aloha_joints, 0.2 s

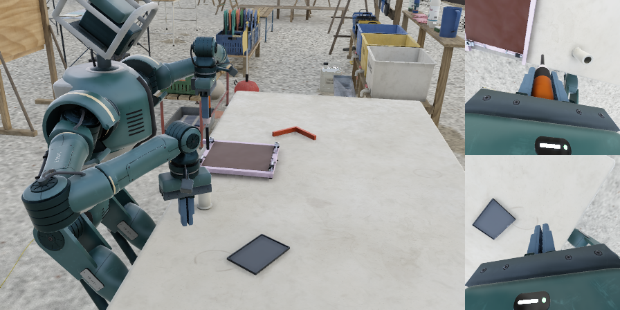R joints 70 76 -61 131 -88 100 -67, 330 -298 153, 0 0 -100, -86 -52 0, 3. L joints 97 52 -65 136 -64 108 90, 277 181 253, 1 1 -100, 2 -100 -1, 30. Torso joints 315. Base. Camera 582 -1207 738, -14 90 -41, 99 16 1
[1.691, 0.907, -1.133, 2.374, -1.125, 1.883, 1.574, 0.27, 1.214, 1.327, -1.060, 2.288, -1.529, 1.749, -1.170, 0.03, 0.315, 0.000, 0.000, 0.000]

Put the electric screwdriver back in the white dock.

[1.830, 0.750, -1.284, 2.296, -1.110, 1.782, 1.637, 0.00, 1.214, 1.327, -1.060, 2.288, -1.529, 1.748, -1.171, 0.06, 0.315, 0.000, 0.000, 0.000]
